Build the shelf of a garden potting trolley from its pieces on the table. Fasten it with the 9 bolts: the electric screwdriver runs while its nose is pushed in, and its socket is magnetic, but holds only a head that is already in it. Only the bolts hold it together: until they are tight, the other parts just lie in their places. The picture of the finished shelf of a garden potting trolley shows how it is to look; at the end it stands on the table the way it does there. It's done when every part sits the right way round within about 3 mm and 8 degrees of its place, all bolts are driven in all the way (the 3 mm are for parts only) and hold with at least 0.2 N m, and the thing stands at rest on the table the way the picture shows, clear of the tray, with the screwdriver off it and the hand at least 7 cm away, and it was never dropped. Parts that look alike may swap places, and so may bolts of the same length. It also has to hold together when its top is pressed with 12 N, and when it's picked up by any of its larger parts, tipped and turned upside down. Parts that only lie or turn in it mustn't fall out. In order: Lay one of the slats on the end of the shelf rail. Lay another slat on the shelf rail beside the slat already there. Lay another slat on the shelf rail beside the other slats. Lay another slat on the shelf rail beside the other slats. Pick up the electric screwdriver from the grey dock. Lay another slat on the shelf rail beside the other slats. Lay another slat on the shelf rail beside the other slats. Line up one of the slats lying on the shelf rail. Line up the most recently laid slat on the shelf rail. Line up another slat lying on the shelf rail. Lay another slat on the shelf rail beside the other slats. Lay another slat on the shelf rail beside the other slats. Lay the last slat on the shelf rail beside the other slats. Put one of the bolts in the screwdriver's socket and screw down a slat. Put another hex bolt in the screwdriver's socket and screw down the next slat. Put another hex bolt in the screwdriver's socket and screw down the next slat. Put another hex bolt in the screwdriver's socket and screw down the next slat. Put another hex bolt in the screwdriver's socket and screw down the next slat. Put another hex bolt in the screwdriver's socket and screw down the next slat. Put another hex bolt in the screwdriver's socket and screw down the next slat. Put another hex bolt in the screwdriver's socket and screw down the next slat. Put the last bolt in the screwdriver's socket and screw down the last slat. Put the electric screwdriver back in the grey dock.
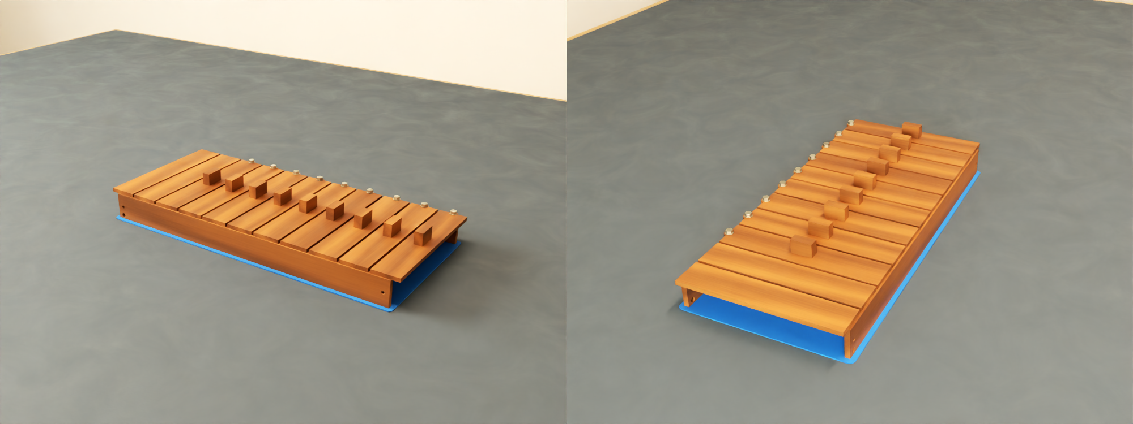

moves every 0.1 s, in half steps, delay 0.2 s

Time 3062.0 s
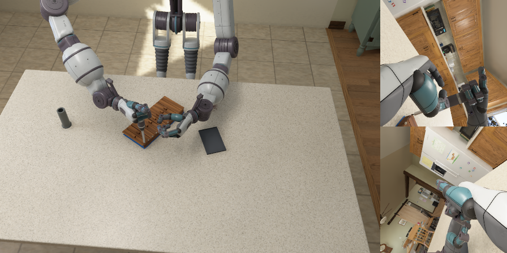C550 R463775504599498513513504401000t585617598i532544579m507542572e352712596 L462794498402482494495493600001t524457633i527426635m508446592e548798636

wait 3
R498502502
R496504504
R496506504
R498504502
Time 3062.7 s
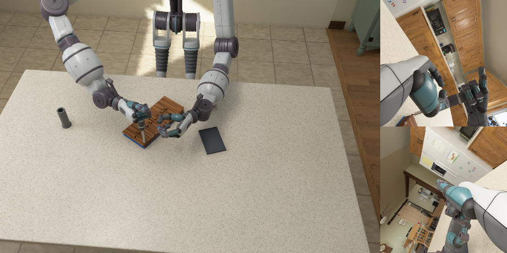C550 R463775504599498513513504401000t585617598i532544579m507542572e352712596 L462794498402482494495493600001t524457633i527426635m508446592e548798636

hold
R500500500
R500502500
hold
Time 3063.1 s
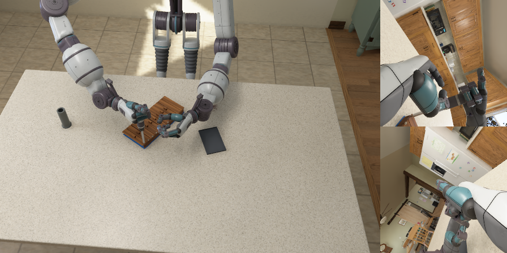C550 R463776504599498513513504401000t585617598i532544579m507542572e352713596 L462794498402482494495493600001t524457633i527426635m508446592e548798636

hold
hold
hold
hold
hold
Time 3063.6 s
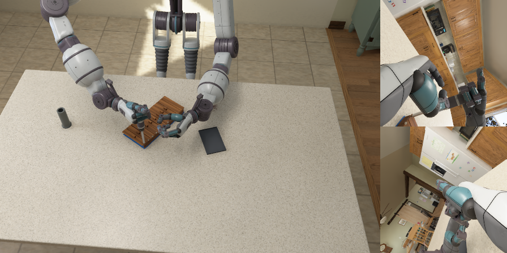C550 R463776504599498513513504401000t585617598i532544579m507542572e352713596 L462794498402482494495493600001t524457633i527426635m508446592e548798636

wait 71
R500500500
hold
hold
R502498498
hold
R502500500
R500502500
R500502500
R500502500
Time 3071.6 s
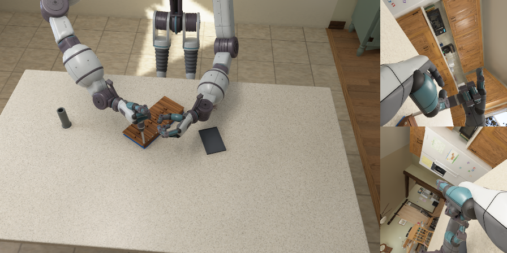C550 R463777504599498513513504401000t585617598i532544579m507542572e352713596 L462794498402482494495493600001t524457633i527426635m508446592e548798636

hold
R500500500
R500500500
R500502500
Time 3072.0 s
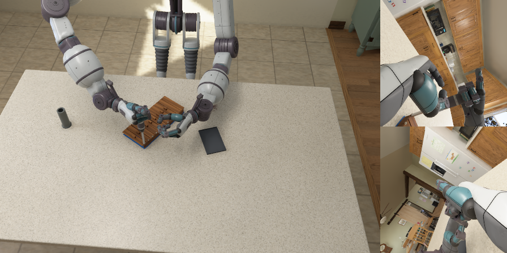C550 R463777504599498513513504401000t585617598i532544579m507542572e353714596 L462794498402482494495493600001t524457633i527426635m508446592e548798636

hold
hold
hold
hold
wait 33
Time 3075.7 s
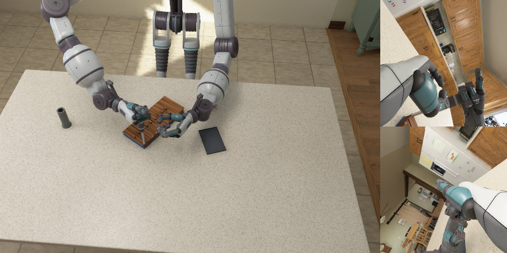C550 R463778504599498513513504401000t585617598i532544579m507542572e353714596 L462794498402482494495493600001t524457633i527426635m508446592e548798636

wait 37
R500500502
R502500504
R502500504
R500500504
hold
R500500502
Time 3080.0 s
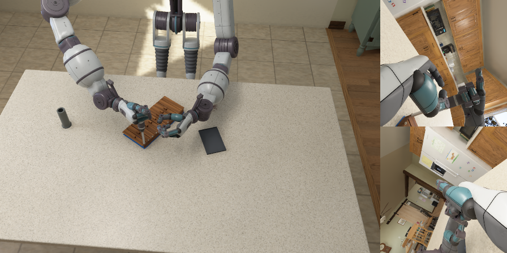C550 R463778505599499513513503401000t585617598i532544579m507542572e352714596 L462794498402482494495493600001t524457633i527426635m508446592e548798636

hold
hold
hold
hold
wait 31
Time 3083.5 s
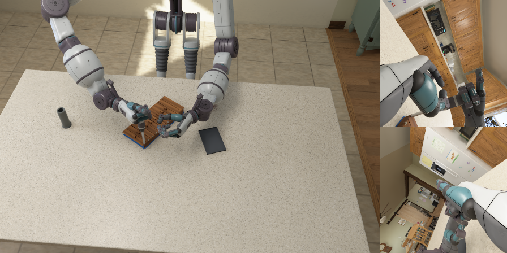C550 R463778505599498513513503401000t585617598i532544579m507542572e352714596 L462794498402482494495493600001t524457633i527426635m508446592e548798636

hold
hold
hold
hold
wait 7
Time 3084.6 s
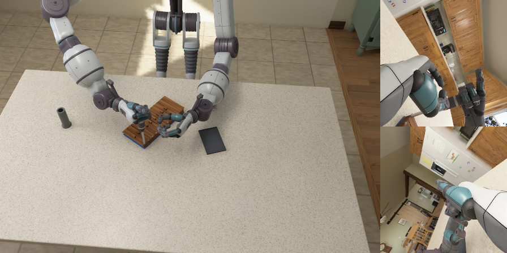C550 R463778505599498513513503401000t585617598i532544579m507542572e352714596 L462794498402482494495493600001t524457633i527426635m508446592e548798636

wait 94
R500500500
R498502498500500498500
R498504496
R500506498502500498500
R500508498
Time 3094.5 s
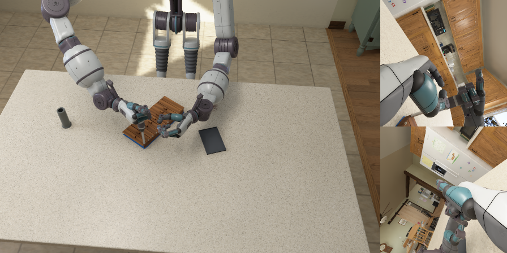C550 R463778505599498513513503401000t585617598i532544579m507542572e353714596 L462794498402482494495493600001t524457633i527426635m508446592e548798636

hold
R500506500
R500506500
R500506500 L500500502500500496500t500496500i500503500
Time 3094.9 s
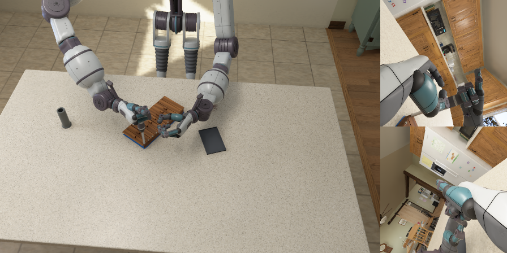C550 R463778504599497513513503401000t585617598i532544579m507542572e353714596 L462794499402482494495493600001t524457633i527426635m508446592e548798636

L498502504497502492500t499494500i500505500
L499506510497504484500
R500506498 L498510518496504474500t500496500i501505500
L500510524495506466500t500497500i500505500
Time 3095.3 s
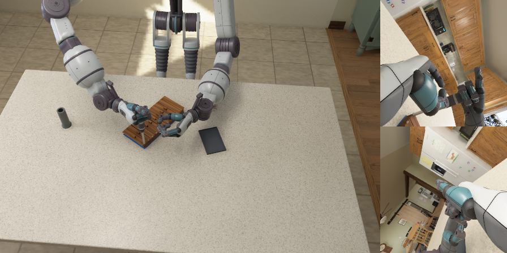C550 R463778504599498513513503401000t585617598i532544579m507542572e353714596 L461795500401486495496494600000t524453633i527429635m508446592e550798636

L498512526495508464500t500500499i500501500
R500506500 L496514526495508462500t500499499i500501499m500500498
L494516527495508462500t500498499i500502499m501500497
L496512526493508462500m501500496
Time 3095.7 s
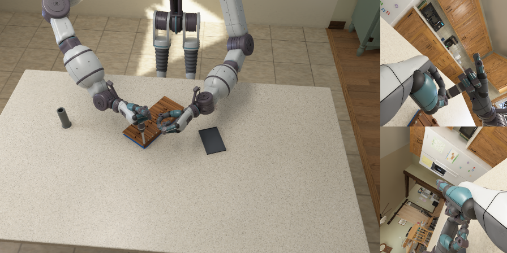C550 R463778504599498513513503401000t585617598i532544579m507542572e353714596 L461799505401511499499498600000t524451633i527432636m508446592e566792633

L494514529493508462500m500500497
L492514529495508462500m500500498
L492514529495508462500t501499499m500500498
R500506500 L490512527495508462500
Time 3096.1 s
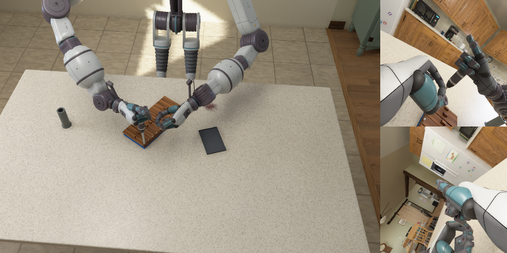C550 R463779504599498513513503401000t585617598i532544579m507542572e353715596 L459803512407538503504502600000t524450633i528433635m509446588e582782626

L490514527495506462500
R500506500 L492516527495506460500
L492516527495508460500
L492514527493508462500
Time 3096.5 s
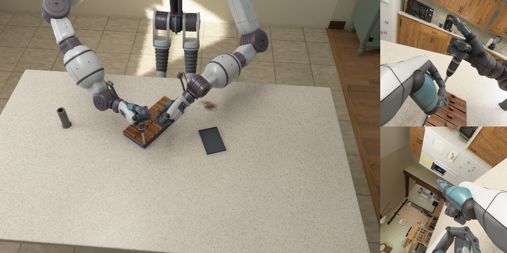C550 R463779504599498513513503401000t585617598i532544579m507542572e353715596 L458808518422562505510504599000t524450633i528433635m509446587e582782626

R500506500 L492516529493508462500
L490516529495508462500
R500506500 L488514529495506462500
L489516531495506462500e484494473
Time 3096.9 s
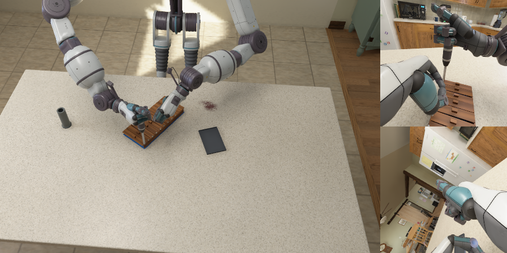C550 R463779504599498513513503401000t585617598i532544579m507542572e353715596 L458812525443582505517505598000t524451633i528433635m509446587e580783625

Re506506496 L489520531495508462500
L490518527495508462500
R500506500 L488518527495508462500
L488520529497506462500
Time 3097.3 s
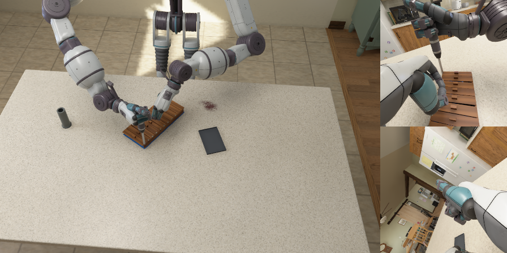C550 R463779504599498513513503401000t585617598i532544579m507542572e353715595 L456817531468595504523504597000t524451633i528433635m509446587e576782620

L488524529497506464500
L490528521495506470500
L493536513498504480500
L499538506
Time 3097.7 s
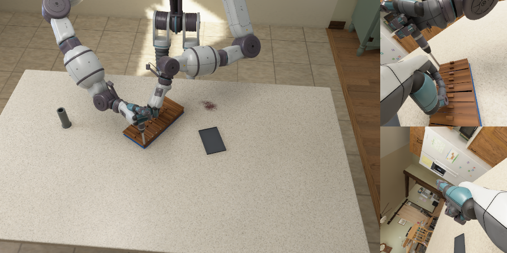C550 R463779504599498513513503401000t585617598i532544579m507542572e354715595 L456821537494600501528501596000t524451633i528433635m509446587e570781615

L500534502500500498500
R500506500 L500526500
L498516500
L498508500
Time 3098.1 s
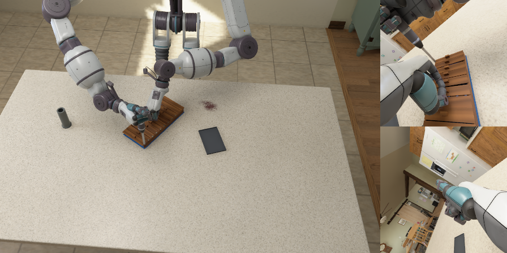C550 R463779504599498513513503401000t585617598i532544579m507542572e354715595 L455829539500600500529500596000t524451633i528433635m509446587e567783616

L500506500
L500506500
Lt500498500
hold
